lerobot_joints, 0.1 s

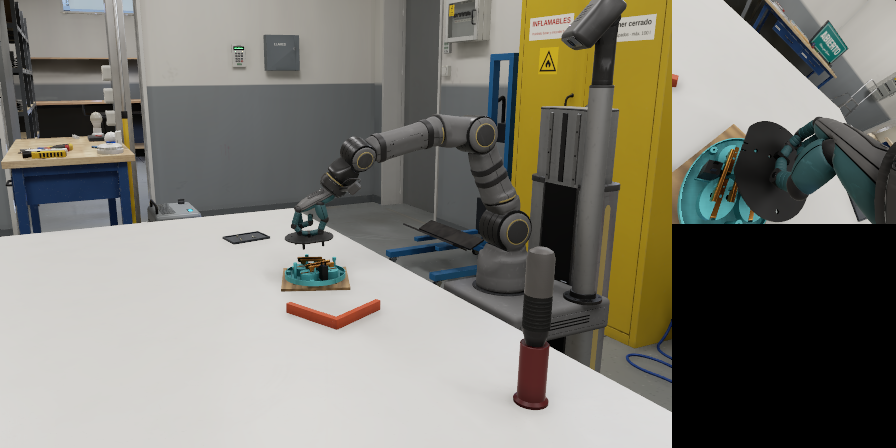R joints 4 16 4 86 -20 43 33, 584 -35 98, 3 1 -100, 92 -39 3, 0, tips 15 33 90, 16 47 91, 6 38 53. Torso joints 310. Base. Camera 1073 1204 448, -40 -89 -23, -91 41 -1
{"j1.pos": 4.0, "j2.pos": 16.1, "j3.pos": 3.8, "j4.pos": 85.8, "j5.pos": -20.4, "j6.pos": 43.3, "j7.pos": 33.2, "grip.pos": 0, "thumb_x.pos": 14.7, "thumb_y.pos": 32.5, "thumb_z.pos": 89.8, "index_x.pos": 15.6, "index_y.pos": 46.7, "index_z.pos": 90.9, "middle_x.pos": 5.6, "middle_y.pos": 38.0, "middle_z.pos": 52.7, "t1.pos": 310.4, "forward.pos": 0.0, "left.pos": 0.0, "turn_left.pos": 0.0}

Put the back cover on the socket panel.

{"j1.pos": 6.0, "j2.pos": 16.1, "j3.pos": 4.3, "j4.pos": 88.2, "j5.pos": -18.4, "j6.pos": 39.1, "j7.pos": 28.6, "grip.pos": 0, "thumb_x.pos": 15.7, "thumb_y.pos": 35.5, "thumb_z.pos": 87.8, "index_x.pos": 16.3, "index_y.pos": 42.9, "index_z.pos": 88.9, "middle_x.pos": 5.6, "middle_y.pos": 37.5, "middle_z.pos": 52.9, "t1.pos": 310.4, "forward.pos": 0.0, "left.pos": 0.1, "turn_left.pos": 0.0}
